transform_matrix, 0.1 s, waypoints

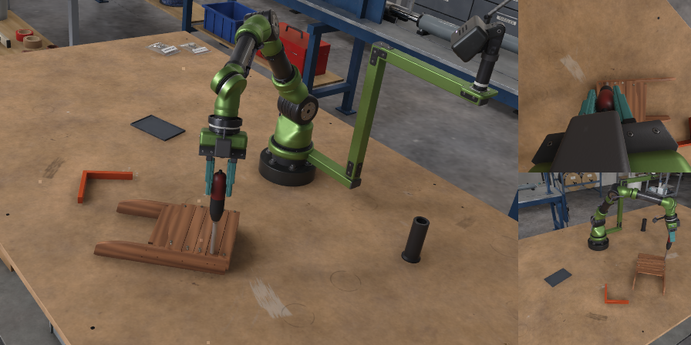R 460 262 990, 17 21 -96, 79 -61 0, 31. Camera 1159 1131 1696, -59 -63 -51, -77 62 11
matrix: 0.585 0.793 0.169 0.460 0.764 -0.609 0.214 0.262 0.273 0.004 -0.962 0.990; gripper: 0.031

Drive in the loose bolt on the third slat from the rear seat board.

matrix: 0.586 0.794 0.160 0.461 0.764 -0.608 0.216 0.262 0.269 -0.005 -0.963 0.984; gripper: 0.000
